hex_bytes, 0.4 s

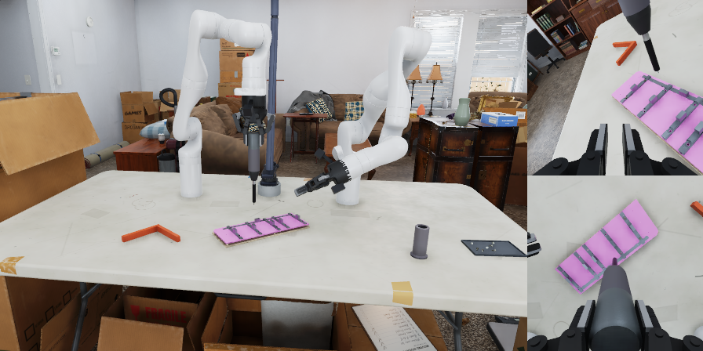R -31 227 1207, -1 100 1, -98 -1 18, 37. L 122 376 1138, -90 42 -11, 9 44 89, 14. Camera 542, 0 28 96, 100 0 0

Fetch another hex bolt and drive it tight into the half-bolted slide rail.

7EF88A9538037FB9A2FFF6B06915006D86BBCBEDF5
